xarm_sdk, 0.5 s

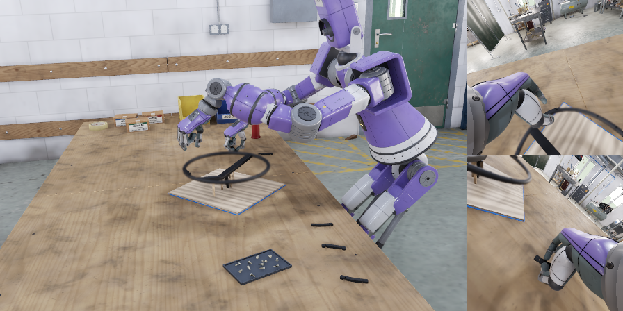R 502 -231 28, 0 0 -100, 97 23 0, 1, tips 18 34 107, 19 56 107, 7 44 66, -10 41 59. L 699 140 187, -1 -29 -96, -96 -27 9, 16, tips 15 -25 125, 15 -69 126, 6 -44 74, -10 -41 66. Base. Camera 745 1621 646, -12 -94 -32, -99 14 -4
right.set_servo_cartesian([501.5, -231.3, 28.1, 179.8, 0.2, 103.2])
right.set_gripper_position(7)
right.move_thumb(17.6, 34.2, 107.2)
right.move_index(19.0, 55.5, 107.3)
right.move_middle(6.8, 44.4, 66.2)
right.move_ring(-10.1, 41.5, 59.3)
left.set_servo_cartesian([699.3, 140.3, 187.2, 174.7, -15.8, -72.5])
left.set_gripper_position(146)
left.move_thumb(14.9, -24.7, 124.8)
left.move_index(14.9, -68.5, 125.9)
left.move_middle(6.5, -43.8, 73.9)
left.move_ring(-9.6, -40.6, 65.5)
base.move(0.0, 0.0, 0.0)

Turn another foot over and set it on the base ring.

right.set_servo_cartesian([518.6, -185.9, 117.7, 182.1, -16.2, 97.8])
right.set_gripper_position(4)
right.move_thumb(18.5, 38.2, 105.0)
right.move_index(19.0, 53.6, 106.3)
right.move_ring(-10.0, 41.5, 59.3)
left.set_servo_cartesian([651.1, 109.8, 224.3, 156.7, -50.2, -62.7])
left.set_gripper_position(144)
left.move_thumb(15.0, -24.6, 124.8)
left.move_index(14.8, -68.8, 125.8)
left.move_middle(6.4, -43.2, 73.5)
left.move_ring(-9.6, -40.4, 65.2)
